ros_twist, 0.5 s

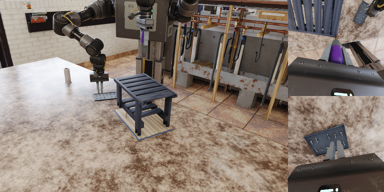R 412 -151 44, 0 0 -100, 55 -83 0, 9. L 403 129 376, 0 0 -100, -71 -71 0, 33. Base. Camera 1478 517 624, -85 -30 -44, -35 94 3

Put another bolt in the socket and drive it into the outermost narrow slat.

right_twist: {linear: {x: 0.000, y: 0.000, z: 0.000}, angular: {x: 0.00, y: 0.00, z: 0.00}}
right_gripper: {position: 0.009}
left_twist: {linear: {x: -0.002, y: 0.004, z: -0.001}, angular: {x: 0.00, y: 0.00, z: 0.00}}
left_gripper: {position: 0.000}
cmd_vel: {linear: {x: 0.000, y: 0.000}, angular: {z: 0.000}}
